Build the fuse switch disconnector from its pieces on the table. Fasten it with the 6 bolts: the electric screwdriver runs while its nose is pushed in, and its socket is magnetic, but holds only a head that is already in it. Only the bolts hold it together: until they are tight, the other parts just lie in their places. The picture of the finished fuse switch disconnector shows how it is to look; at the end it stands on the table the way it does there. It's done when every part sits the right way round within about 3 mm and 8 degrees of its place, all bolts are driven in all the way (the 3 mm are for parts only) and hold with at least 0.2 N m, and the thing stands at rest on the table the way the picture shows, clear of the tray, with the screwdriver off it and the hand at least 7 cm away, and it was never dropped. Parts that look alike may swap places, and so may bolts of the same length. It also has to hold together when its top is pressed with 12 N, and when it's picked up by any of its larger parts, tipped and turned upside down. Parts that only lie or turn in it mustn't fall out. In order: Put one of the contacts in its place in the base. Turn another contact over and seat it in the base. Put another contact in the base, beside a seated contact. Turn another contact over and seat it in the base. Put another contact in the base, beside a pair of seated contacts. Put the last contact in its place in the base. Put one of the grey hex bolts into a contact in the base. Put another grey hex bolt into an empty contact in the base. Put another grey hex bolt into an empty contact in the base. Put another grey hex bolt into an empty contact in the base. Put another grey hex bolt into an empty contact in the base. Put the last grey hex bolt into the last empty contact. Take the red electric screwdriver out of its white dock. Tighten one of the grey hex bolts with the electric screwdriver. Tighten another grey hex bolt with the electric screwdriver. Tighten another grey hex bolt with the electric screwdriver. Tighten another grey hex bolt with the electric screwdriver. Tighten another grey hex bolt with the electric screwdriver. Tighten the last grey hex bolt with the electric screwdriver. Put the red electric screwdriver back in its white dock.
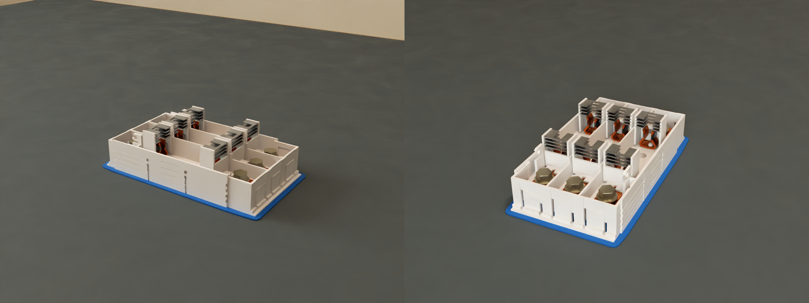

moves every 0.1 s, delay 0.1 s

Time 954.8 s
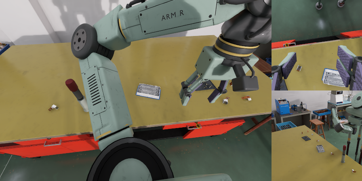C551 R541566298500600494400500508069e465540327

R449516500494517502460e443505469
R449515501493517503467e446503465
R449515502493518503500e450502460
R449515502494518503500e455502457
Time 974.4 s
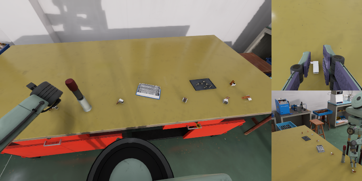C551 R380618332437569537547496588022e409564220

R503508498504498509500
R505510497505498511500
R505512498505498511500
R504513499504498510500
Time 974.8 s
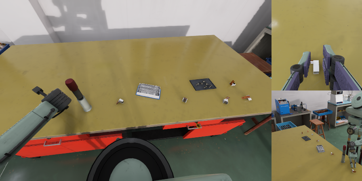C551 R381620331430560538546497589022e409568220

R503512500503498507500
R502512500501499504500
R501512500
R500511500
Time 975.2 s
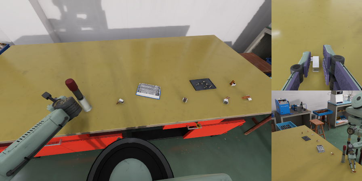C551 R383626331423550539544498590022e408575222

R500509500
R500506500
R500504500
hold
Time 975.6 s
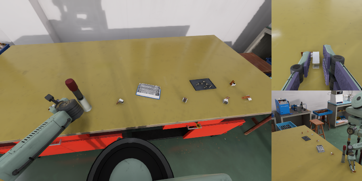C551 R383629331423550539544498590022e408577222

hold
R500500500500500500478
hold
hold
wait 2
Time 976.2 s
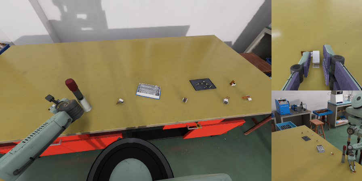C551 R383630331423550539544498590020e408577222

hold
hold
hold
hold
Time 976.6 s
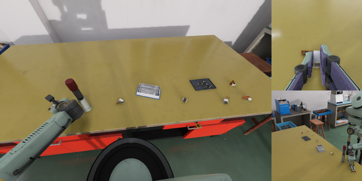C551 R383630331423550539544498590012e408577222

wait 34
R500499500
R500496500
R500491500
R500485500
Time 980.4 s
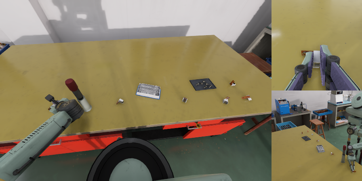C551 R383629331423550539544498590012e408576222

R501481500499501498500
R502481499497503494500
R503484499495506490500
R504490499493508485500
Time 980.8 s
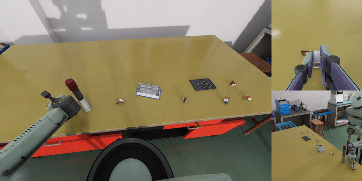C551 R383623331425554539546498589012e409571221

R505493500490509482500
R505495500488510481500
R505497501487511481500
R505498502487511481500
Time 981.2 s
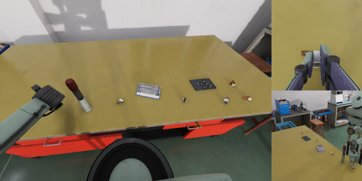C551 R385619331447576538557498582012e411558219

R505498503486511481500
R505498502486511482500
R506498502485512483500
R506499502483512484500
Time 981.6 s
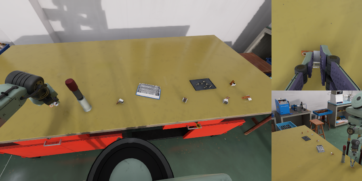C551 R387618332475593527569498572012e409554226

R507500503482511485500
R507501503482511486500
R507501502481511486500e495498544
R506501503480512487500
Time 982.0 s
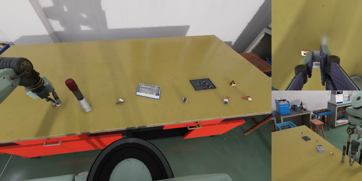C551 R390618333498600506579498561012e407554242

R507500504480512488500
R507501503480511489500
R507501503480511490500
R507503503481510492500e506506548
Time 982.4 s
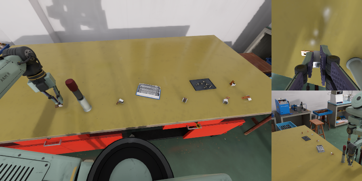C551 R393619334514596477588499547012e407556263

R506508503484509494500
R504513502488507496500
R503517501492505497500
R502518500
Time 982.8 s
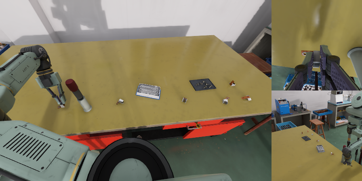C551 R395622335517589457593500538012e409560275

R501517499
R500512500e500503500
R500508500
hold
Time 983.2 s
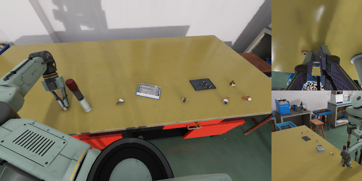C551 R395628335517587454593500536012e409563277

R499501500
hold
hold
hold
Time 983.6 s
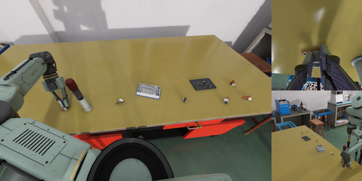C551 R395629335517587454593500536012e409563277

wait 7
R500501500
R500502500499500500500
R500504500
R500504500
R500504500
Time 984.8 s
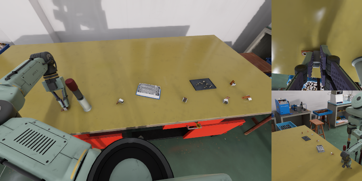C551 R395630335517587453593501536012e409564277

hold
R500500500
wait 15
R500500500500500500515
R500500500500500499510
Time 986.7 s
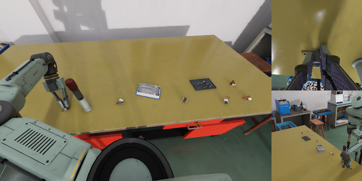C551 R395630335517587453593500536012e409564277

hold
R500500501500500500500
hold
hold
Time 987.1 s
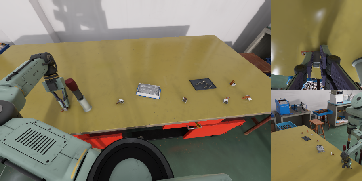C551 R395630335518587453593500536021e409564278

hold
hold
R500498500
R501495500
R500489500
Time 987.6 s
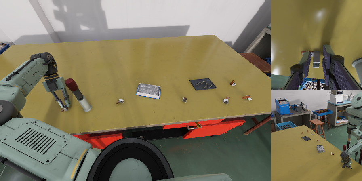C551 R395630335518587453593500536022e409563278

R500484499500499500500
R499481499501495500500
R499481499502489501500
R499484498503482502500e498491488
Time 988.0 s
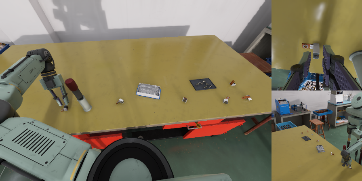C551 R395624335519587454592500538022e409561277

R499490497503474502500
R499495497504468503500
R499498498504464504500e494496470
R499499497504463505500
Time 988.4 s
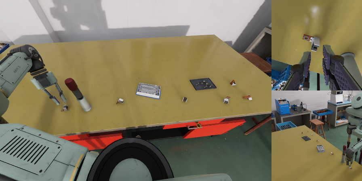C551 R395619334531590469570500571022e407558266

R499500497504462505500e497492463
R500501497503462505500
R501499497502462506500e501489464
R501498497501461507500
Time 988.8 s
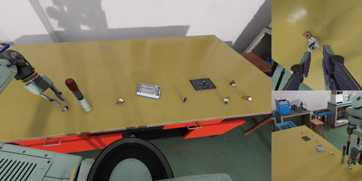C551 R394619333534594492524500597022e406555252

R501499497500461507500e505482468
R501500498499462506500
R502500498499462506500
R502500498498462505500e505494479
